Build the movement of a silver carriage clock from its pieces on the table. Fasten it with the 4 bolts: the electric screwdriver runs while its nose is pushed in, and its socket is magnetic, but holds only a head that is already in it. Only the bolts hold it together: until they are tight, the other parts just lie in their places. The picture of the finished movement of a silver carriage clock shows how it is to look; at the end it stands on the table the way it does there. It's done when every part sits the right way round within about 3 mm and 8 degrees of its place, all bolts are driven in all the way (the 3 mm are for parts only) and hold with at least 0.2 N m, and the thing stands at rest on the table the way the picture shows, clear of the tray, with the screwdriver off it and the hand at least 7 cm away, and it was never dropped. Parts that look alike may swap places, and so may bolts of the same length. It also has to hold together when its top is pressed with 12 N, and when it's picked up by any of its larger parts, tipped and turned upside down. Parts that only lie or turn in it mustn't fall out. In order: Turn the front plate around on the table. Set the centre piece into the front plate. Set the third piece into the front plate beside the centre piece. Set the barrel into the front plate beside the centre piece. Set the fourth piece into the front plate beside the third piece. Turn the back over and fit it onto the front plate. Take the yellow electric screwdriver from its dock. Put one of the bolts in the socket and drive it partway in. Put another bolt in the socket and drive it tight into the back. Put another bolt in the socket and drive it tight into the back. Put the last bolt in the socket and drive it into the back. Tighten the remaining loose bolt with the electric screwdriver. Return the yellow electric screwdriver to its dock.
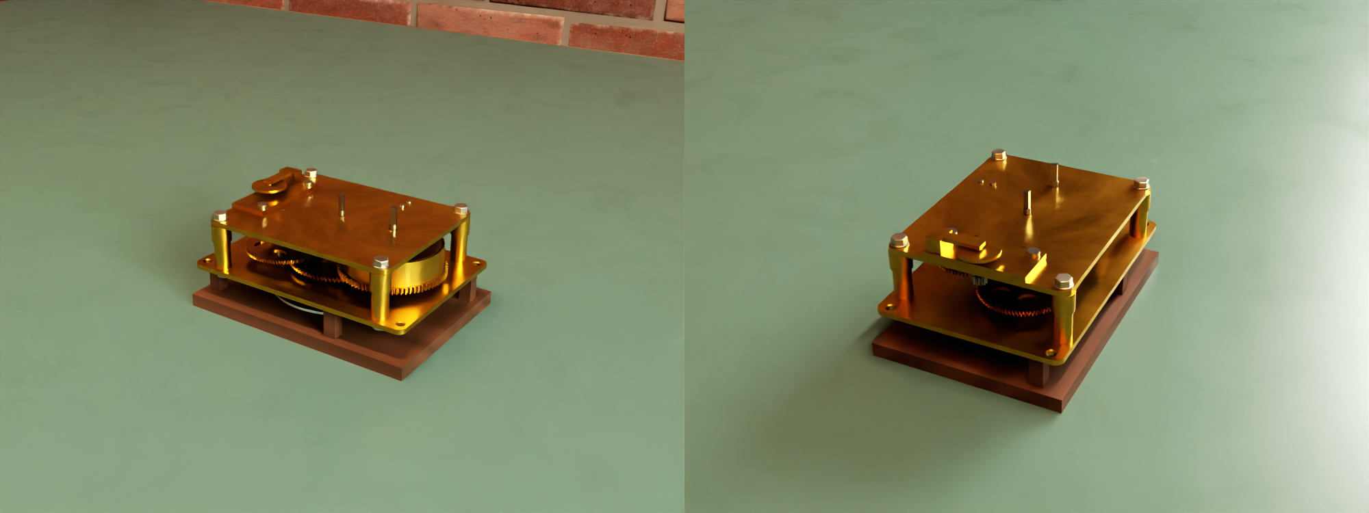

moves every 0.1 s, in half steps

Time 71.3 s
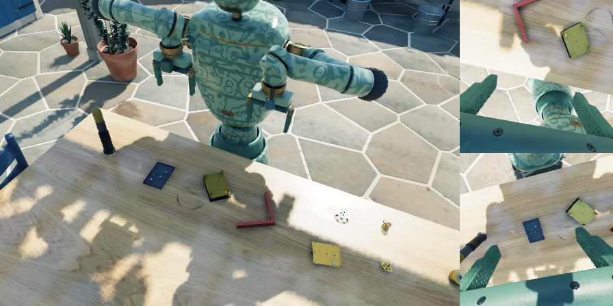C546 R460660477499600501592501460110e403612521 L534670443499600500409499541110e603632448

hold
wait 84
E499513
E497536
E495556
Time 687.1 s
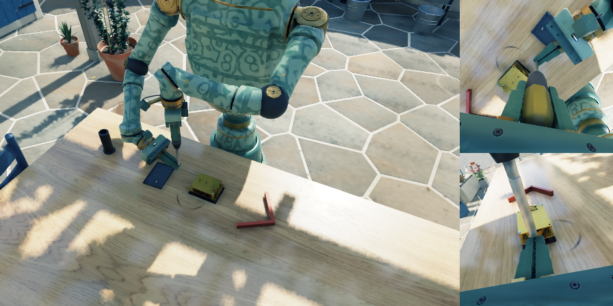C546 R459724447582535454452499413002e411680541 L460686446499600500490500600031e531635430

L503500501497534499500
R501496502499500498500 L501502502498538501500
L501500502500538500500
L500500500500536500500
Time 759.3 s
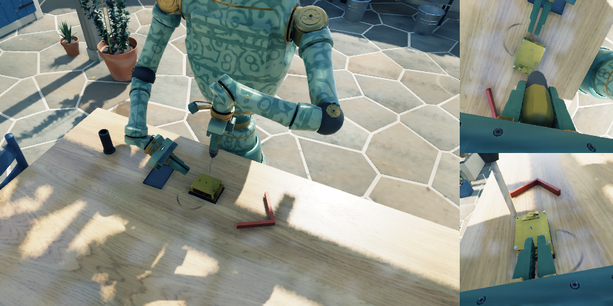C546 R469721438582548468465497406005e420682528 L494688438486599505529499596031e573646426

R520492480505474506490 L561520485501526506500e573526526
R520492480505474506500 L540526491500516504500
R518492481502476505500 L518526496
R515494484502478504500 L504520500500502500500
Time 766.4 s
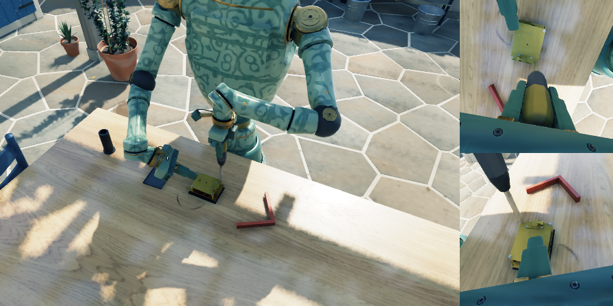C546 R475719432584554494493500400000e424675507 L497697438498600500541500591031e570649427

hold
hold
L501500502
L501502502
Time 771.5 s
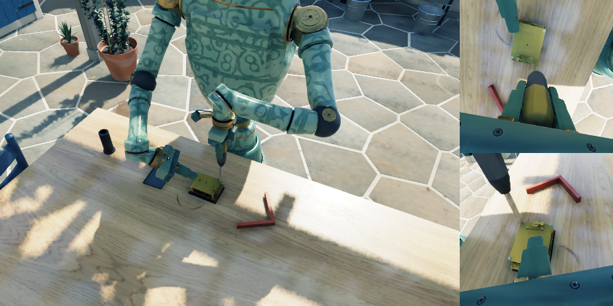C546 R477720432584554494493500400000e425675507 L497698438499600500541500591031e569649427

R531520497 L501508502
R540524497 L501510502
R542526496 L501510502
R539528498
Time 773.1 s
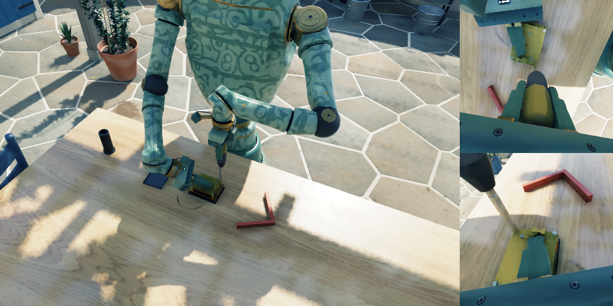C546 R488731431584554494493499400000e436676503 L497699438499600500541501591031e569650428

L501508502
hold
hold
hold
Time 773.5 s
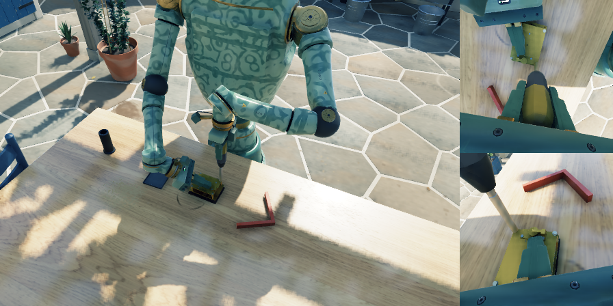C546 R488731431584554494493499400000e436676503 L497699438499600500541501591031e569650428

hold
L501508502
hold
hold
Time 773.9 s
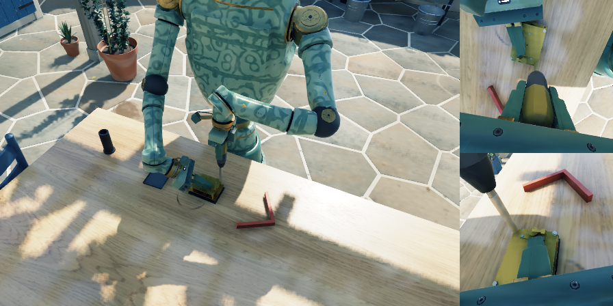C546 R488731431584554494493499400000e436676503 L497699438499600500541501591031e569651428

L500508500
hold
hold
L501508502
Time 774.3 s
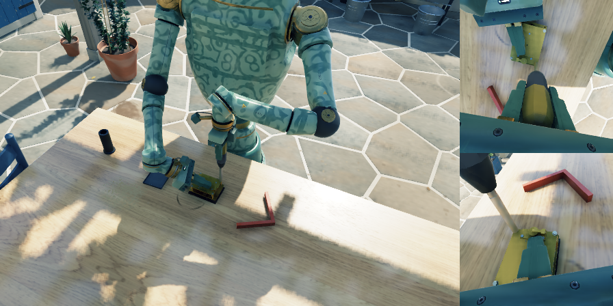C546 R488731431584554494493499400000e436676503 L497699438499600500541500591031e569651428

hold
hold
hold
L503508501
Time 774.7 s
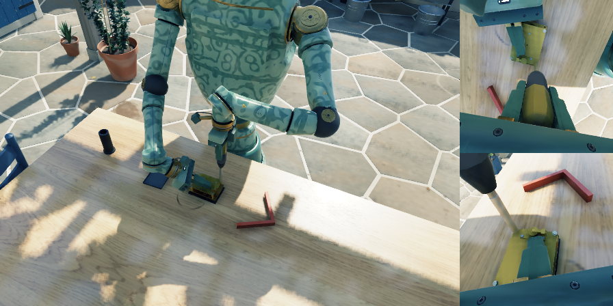C546 R488731431584554494493499400000e436676503 L497699438499600500541500591031e569651428

hold
L501508502
hold
hold
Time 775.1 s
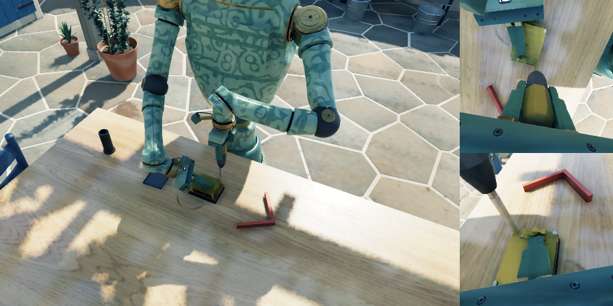C546 R488731431584554494493499400000e436676503 L497700438499600500540501592031e569651428

hold
R500502500 L501508502502502499500
hold
hold
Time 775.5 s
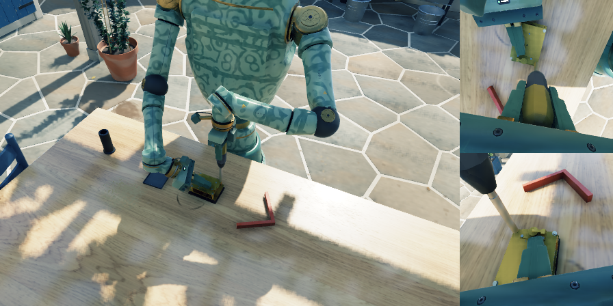C546 R488731431584554494493499400000e436676503 L497700438499600500541500591031e569651428

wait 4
L503506501
L503504501
L501500502
L501496502
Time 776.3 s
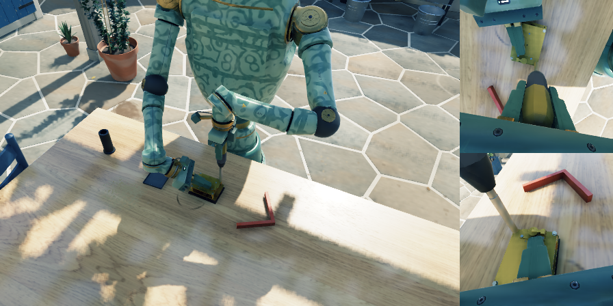C546 R488731431584554494493499400000e436676503 L497699438499600500541500591031e569650428

L501494502
L501494502
L501486502
L499474503
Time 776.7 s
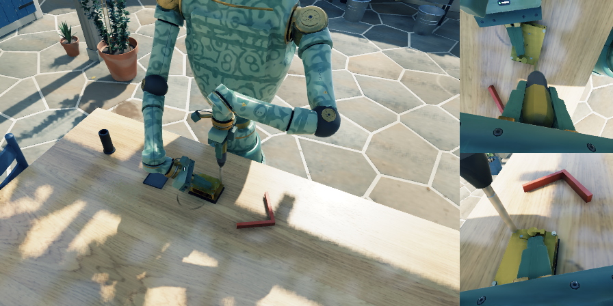C546 R488731431584554494493500400000e436677503 L497697439499600501541500591031e569649427

L499470503
L500474500
L502480499
hold
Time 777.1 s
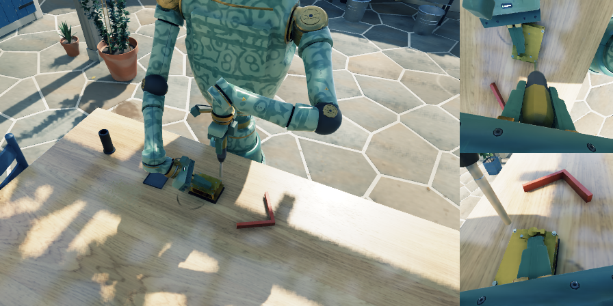C546 R488731431584554494493499400000e436676503 L497692439499600501541500591031e569645425

hold
hold
hold
L500496500498500501500
hold
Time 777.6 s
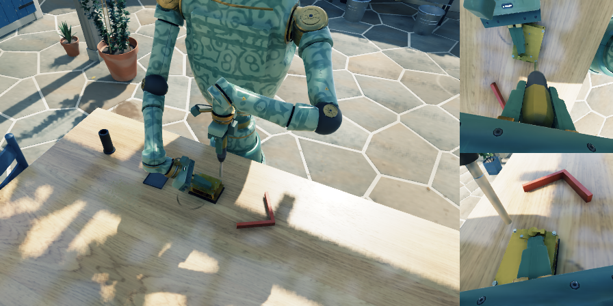C546 R488731431584554494493499400000e436676503 L497692439499600500541500591031e569645425

hold
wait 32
L496494495
L493484484
L485482467
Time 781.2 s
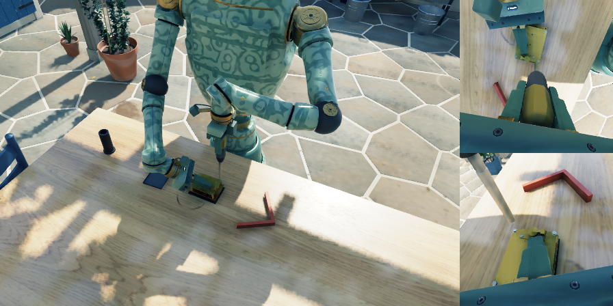C546 R488731431584554494493499400000e436676503 L496691436499600500541500591031e568644425

L479488453
L476498447e481506502
L477502449
L483510462
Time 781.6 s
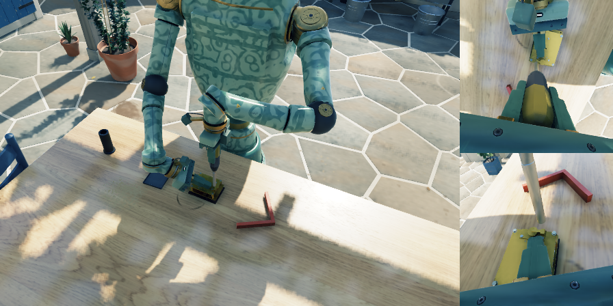C546 R488731431584554494493499400000e436676503 L491691425499600501541500591031e564644425

L490522478
L493526490
L497520497
L500512500
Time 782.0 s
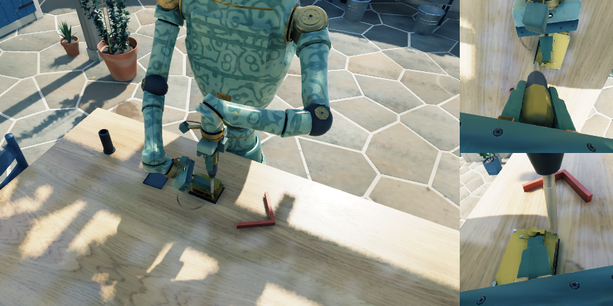C546 R488731431584554494493499400000e436676503 L490695423499600500541500591031e563647426

hold
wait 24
L501498502
L501502502
L503504501
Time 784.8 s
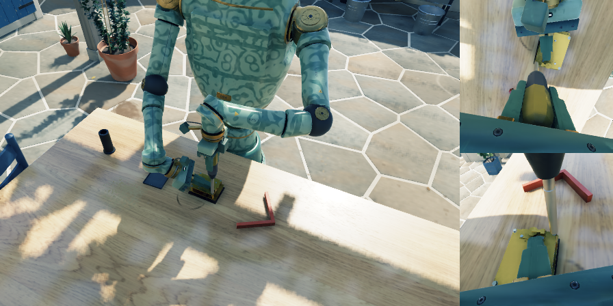C546 R488731431584554494493499400000e436676503 L490696423499600500541501591031e563648426

L503504501
L500504500
L500506500
L500508500
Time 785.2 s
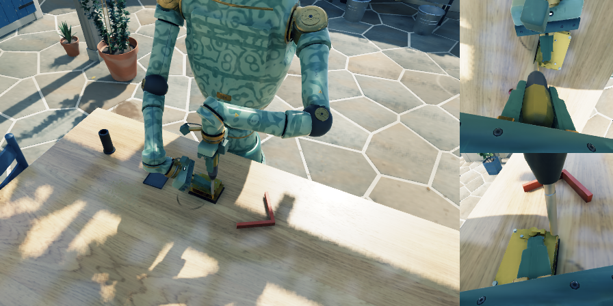C546 R488731431584554494493499400000e436676503 L490698423499600500541500591031e563649427

L500512500
L500510500
hold
L500508500
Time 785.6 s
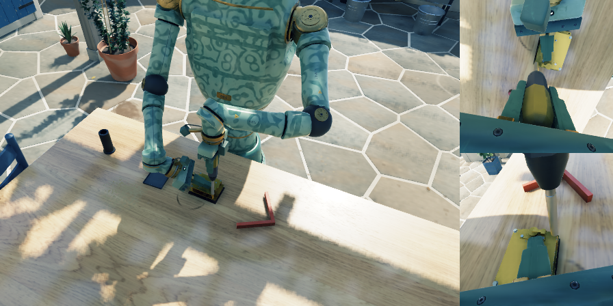C546 R488731431584554494493499400000e436676503 L490699423499600500541500591031e563649427

hold
hold
hold
hold
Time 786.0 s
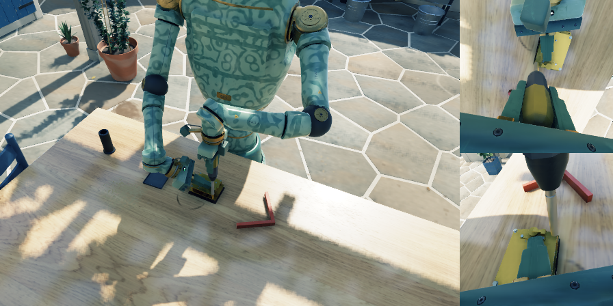C546 R488731431584554494493499400000e436676503 L490699423499600500541500591031e563650427

hold
L501508502
hold
hold
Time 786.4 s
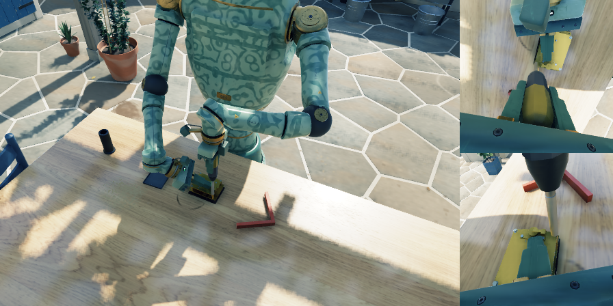C546 R488731431584554494493499400000e436676503 L490699423499600500541501591031e563650427

hold
hold
hold
hold
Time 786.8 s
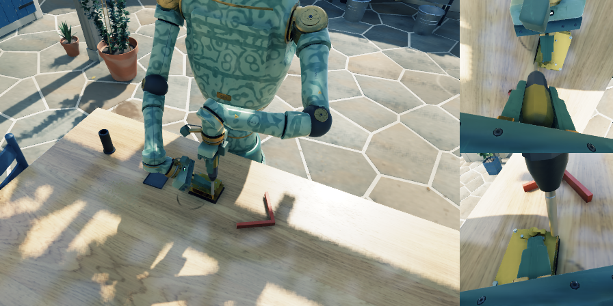C546 R488731431584554494493499400000e436676503 L490699423499600500541501591031e563650427

L500508500
hold
hold
hold
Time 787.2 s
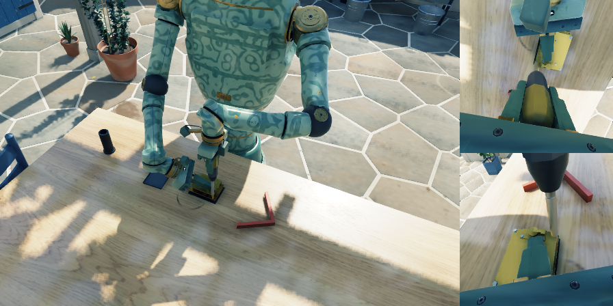C546 R488731431584554494493499400000e436676503 L490699423499600500541500591031e563650427

hold
hold
hold
L500508500
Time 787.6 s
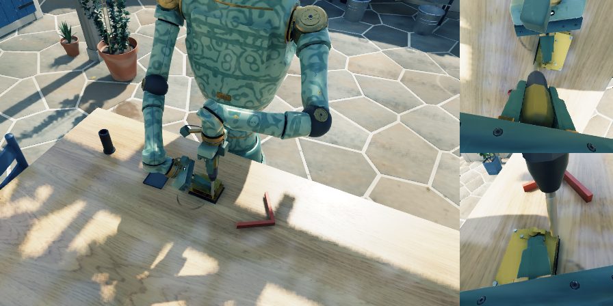C546 R488731431584554494493499400000e436676503 L490699423499600500540500591031e563650427

hold
hold
hold
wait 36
L501506502
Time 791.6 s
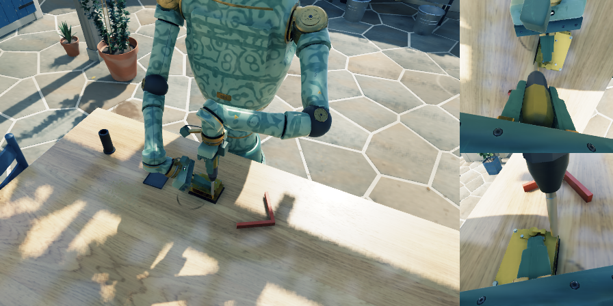C546 R488731431584554494493499400000e436676503 L490699423499600500541500591031e563650427

L501504502
L500502500
R500504500 L500498500
L500496500
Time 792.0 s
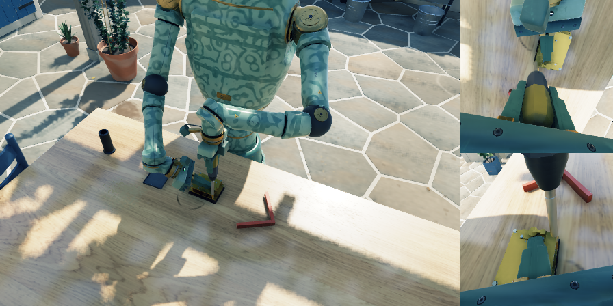C546 R489731431584554494493499400000e436676503 L490699423499600500541500591031e563649427

L501494502
L500490500
L500478500
L500466500
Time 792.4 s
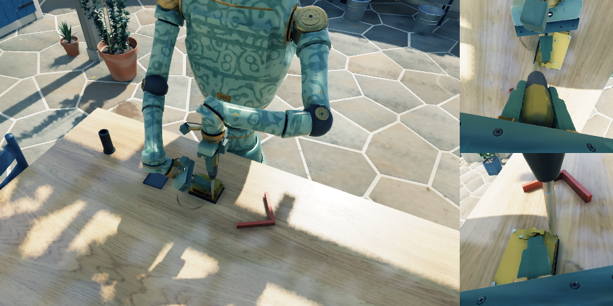C546 R488731430584554494493499400000e436676503 L490696423499600500541500591031e563648426

L501470502
L500478500
L500488500
hold
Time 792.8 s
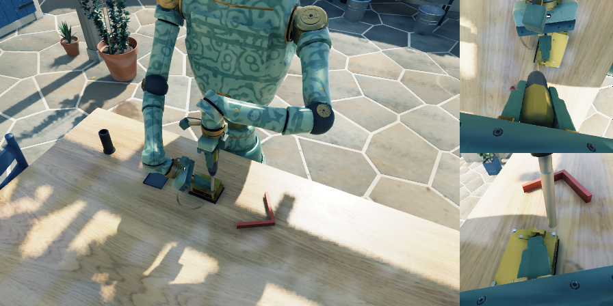C546 R488731430584554494493499400000e436676502 L490692423499600500541500591031e563645425

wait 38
R499502503 L501496502
R499498503 L501492502
R497490503 L501486502
R486472504 L504476505
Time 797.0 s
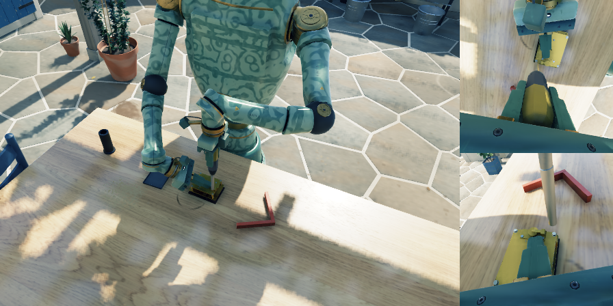C546 R488729431584554494493500400000e435677503 L491691423499600500541500591031e563644425

R471452504 L507468506e504486494
R456442505498498501500 L509458505
R448440506494496501500 L511452504
R452448506485488505500 L511454506
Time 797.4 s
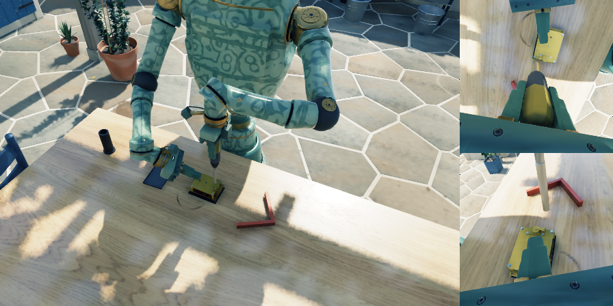C546 R478718432583555494495496400000e426676507 L493682424499600500541501591031e565639423

R460462509473480508500 L510462507
R471478509464470512500 L506470504
R476492511456464515500 L503480503
R481496511454460514500 L503490501
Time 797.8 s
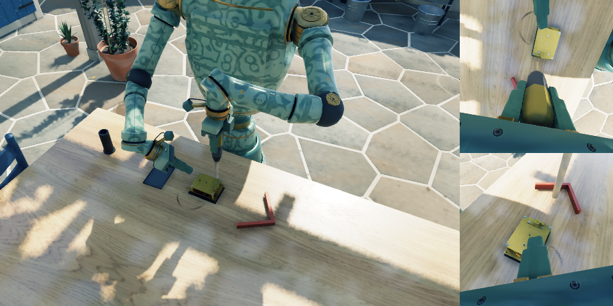C546 R472714434579562495519469407000e420674509 L494677425499600500541500591031e566634421

R480498514454458514500
R480498514455456516500 L501496502
R481498511456458515500
R481498511456456515500
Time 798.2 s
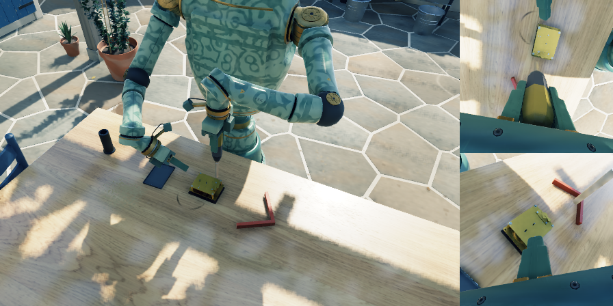C546 R468713437572569497549445432000e418674510 L494677425499600500541500591031e566634421

R481498511458454515500
R479498512460452514500
R479496512460452514500
R481496511460452514500e498502505
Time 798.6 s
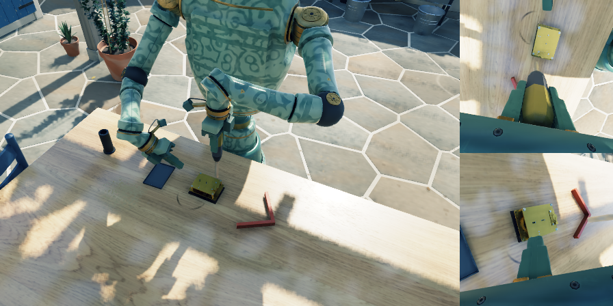C546 R464713440565576499573437473000e416673511 L494677425499600500541500591031e566634421

R481498511462452513500
R482498513464448512500
R480498514464448512500
R479496512466448511500
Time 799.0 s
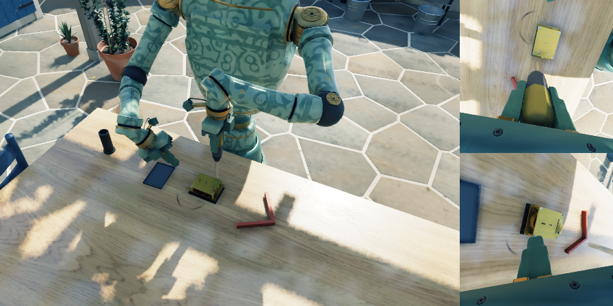C546 R459713442558581501580443518000e416673512 L494677425499600500541500591031e566634421

R479496512466448513500
R479496512468446512500
R482496513470446511500e499500503
R481496511470444511500
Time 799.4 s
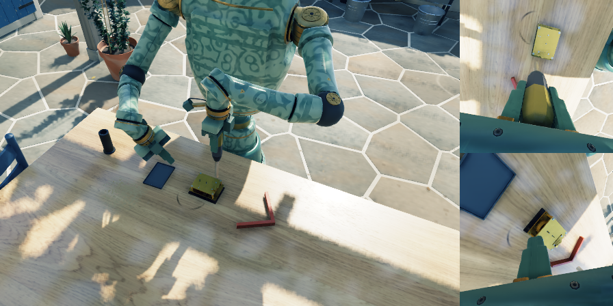C546 R454713445550586503568459561000e414673513 L494677425499600500541500591031e566634421

R481498511472444511500
R479498512474444510500
R477496513475442509500
R481496511477448508500
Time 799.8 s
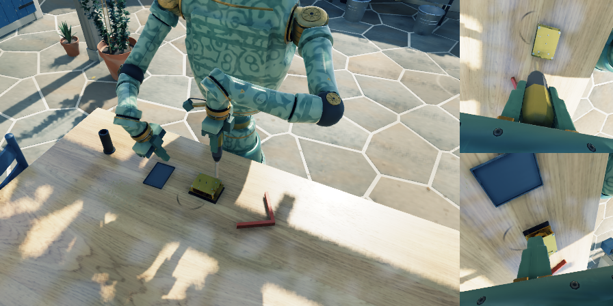C546 R449713447543590505538477590000e413672513 L494677425499600500541500591031e566634421

R486496508482456508500
R490498507487468506500e503502501
R493498503493480503500
hold
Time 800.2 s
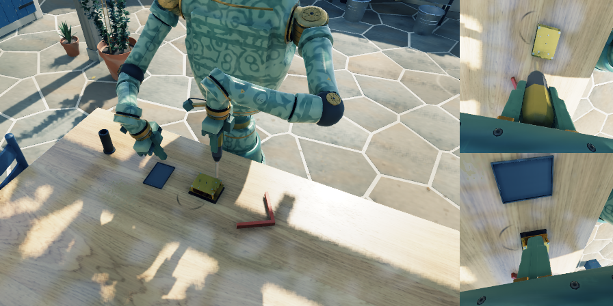C546 R447712448538592505519486597000e413672514 L494677425499600500541500591031e566634421

hold
R501500502500500500500
hold
hold
hold
hold
hold
hold
hold
hold
hold
R501498502
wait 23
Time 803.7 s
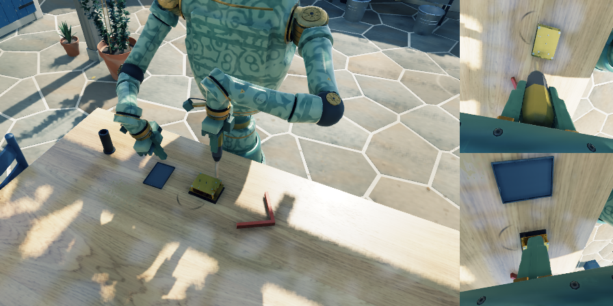C546 R447712448538592505519486597000e413672514 L494677425499600500541500591031e566634421

R500498500500500500514
R500498500500500500509
hold
R501500502
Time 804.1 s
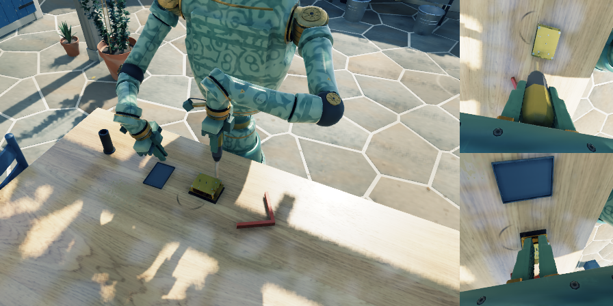C546 R447712448538592505519486597008e413672514 L494677425499600500541500591031e566634421

R501500502500500500521
hold
hold
hold
R500498500500500500532
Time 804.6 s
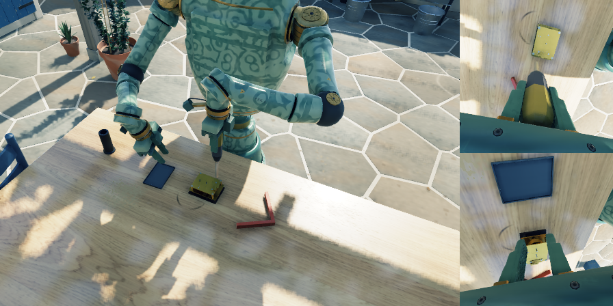C546 R447712448538592506519486597029e413672514 L494677425499600500541500591031e566634421

hold
hold
R501500502
R501500502500500500522
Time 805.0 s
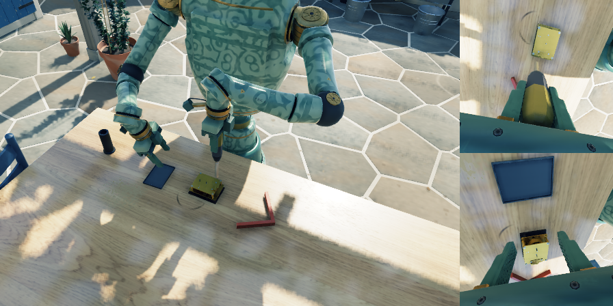C546 R447712448538592506519486597061e413672514 L494677425499600500541500591031e566634421

hold
hold
hold
R501498502498500501507
